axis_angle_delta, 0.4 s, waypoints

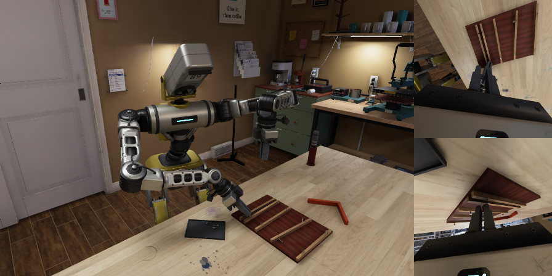R 419 143 43, 34 59 -73, -86 50 1, 6. L 387 223 258, 0 0 -100, 97 -26 0, 11. Base. Camera 1121 -346 679, -85 38 -36, 41 91 0

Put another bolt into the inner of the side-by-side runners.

right position: 0.0 -0.1 -0.5; gripper: 0.0
base: 0.0 0.0 0.0
